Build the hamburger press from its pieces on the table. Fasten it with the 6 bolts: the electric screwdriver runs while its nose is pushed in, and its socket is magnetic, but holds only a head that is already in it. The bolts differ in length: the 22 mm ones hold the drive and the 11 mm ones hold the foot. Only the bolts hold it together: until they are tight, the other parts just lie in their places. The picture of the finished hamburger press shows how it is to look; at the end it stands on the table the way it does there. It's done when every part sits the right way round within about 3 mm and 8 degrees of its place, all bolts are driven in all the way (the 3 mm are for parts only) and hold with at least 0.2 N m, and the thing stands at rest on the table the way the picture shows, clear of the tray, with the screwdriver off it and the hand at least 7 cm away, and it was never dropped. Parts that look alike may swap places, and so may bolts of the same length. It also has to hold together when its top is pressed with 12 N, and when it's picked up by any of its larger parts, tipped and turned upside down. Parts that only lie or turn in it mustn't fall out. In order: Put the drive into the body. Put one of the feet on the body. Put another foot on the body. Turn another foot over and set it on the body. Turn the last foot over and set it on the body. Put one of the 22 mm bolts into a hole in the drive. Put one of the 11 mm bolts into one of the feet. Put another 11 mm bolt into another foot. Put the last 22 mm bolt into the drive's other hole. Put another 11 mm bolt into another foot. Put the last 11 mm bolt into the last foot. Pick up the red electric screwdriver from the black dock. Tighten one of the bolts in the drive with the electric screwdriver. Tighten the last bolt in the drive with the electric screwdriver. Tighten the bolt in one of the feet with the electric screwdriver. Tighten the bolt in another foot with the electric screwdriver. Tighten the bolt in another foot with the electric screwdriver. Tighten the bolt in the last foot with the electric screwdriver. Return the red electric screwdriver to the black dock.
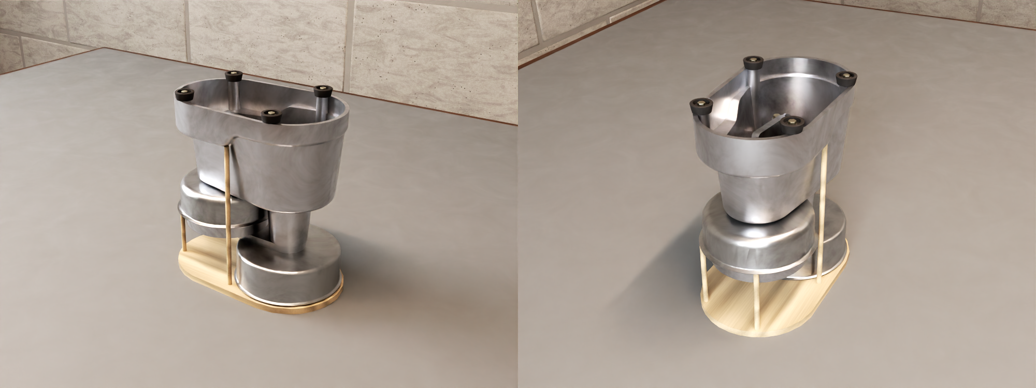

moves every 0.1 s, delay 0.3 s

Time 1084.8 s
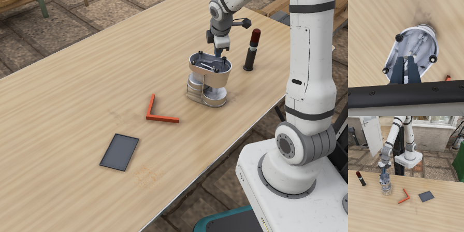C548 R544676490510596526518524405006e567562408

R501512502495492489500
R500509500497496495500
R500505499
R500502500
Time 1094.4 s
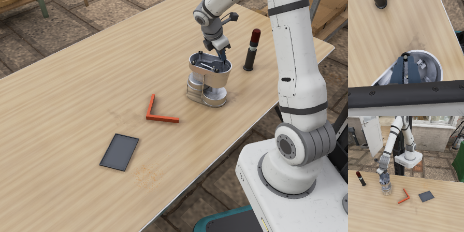C548 R550685495537591518545499411006e558570421

hold
hold
hold
hold
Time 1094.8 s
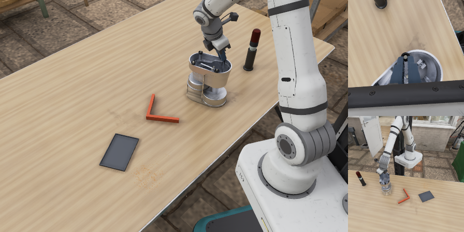C548 R550685495537591518545499411006e558570421

hold
hold
hold
hold
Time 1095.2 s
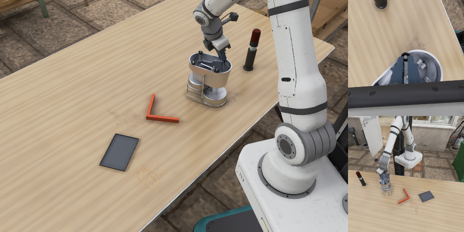C548 R550685495537591518545499411006e558570421

hold
hold
hold
hold
hold
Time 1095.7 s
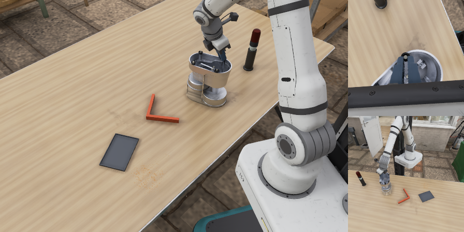C548 R550685495537591518545499411006e558570421

hold
R500500500500500500504
hold
hold
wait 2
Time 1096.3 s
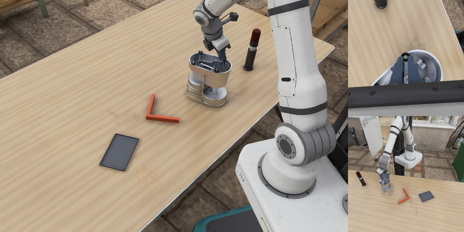C548 R550685495537591518545499411006e558570421

hold
hold
hold
hold
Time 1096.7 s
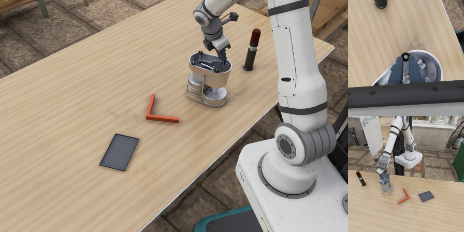C548 R550685495537591518545499411010e558570421

hold
hold
hold
hold
